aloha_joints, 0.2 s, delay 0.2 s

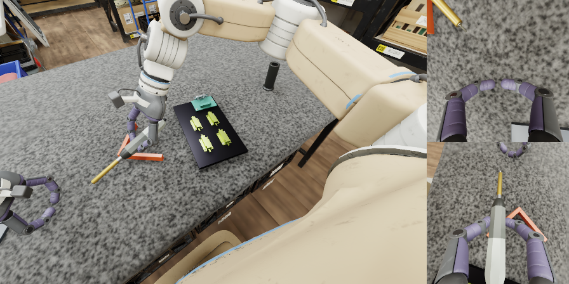R joints 97 26 -80 94 -71 14 153, 432 -60 102, 1 52 -85, 99 12 9, 20, tips 0 -18 146, 0 18 145. L joints 103 30 -100 93 -70 14 121, 435 167 27, -1 -27 -96, -82 55 -15, 9, tips 0 13 130, 0 -12 131. Torso joints 356. Base. Head -37 52. Camera 99 -45 457, 49 -37 -79, -60 -80 0
[1.794, 0.531, -1.747, 1.630, -1.219, 0.243, 2.106, 0.07, 0.000, 0.013, 0.130, 0.000, -0.012, 0.131, 1.696, 0.458, -1.397, 1.634, -1.239, 0.239, 2.677, 0.16, 0.000, -0.018, 0.146, 0.000, 0.018, 0.145, 0.356, 0.000, 0.000, 0.000, -0.646, 0.907]

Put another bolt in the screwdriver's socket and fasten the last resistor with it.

[1.866, 0.510, -1.915, 1.525, -1.177, 0.332, 1.222, 0.07, 0.000, 0.013, 0.130, 0.000, -0.012, 0.131, 1.883, 0.539, -1.529, 1.574, -1.249, 0.360, 1.998, 0.04, 0.000, 0.014, 0.128, 0.000, -0.027, 0.114, 0.364, 0.000, 0.000, 0.000, -0.646, 0.907]
